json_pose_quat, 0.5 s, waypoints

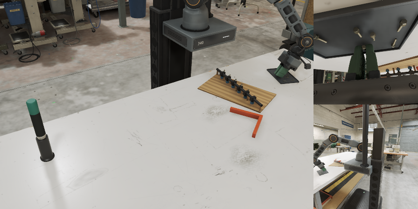R 498 205 23, -16 -44 -88, 94 -34 -1, 6. Base. Camera 1317 -970 732, -71 41 -57, 50 86 -1
{"arm": {"position": [0.498, 0.205, 0.023], "rotation": [0.136, 0.795, 0.557, -0.199], "gripper": 0.006}, "base": [0.000, 0.000, 0.000]}

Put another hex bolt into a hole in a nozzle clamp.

{"arm": {"position": [0.498, 0.204, 0.048], "rotation": [0.134, 0.795, 0.558, -0.200], "gripper": 0.000}}
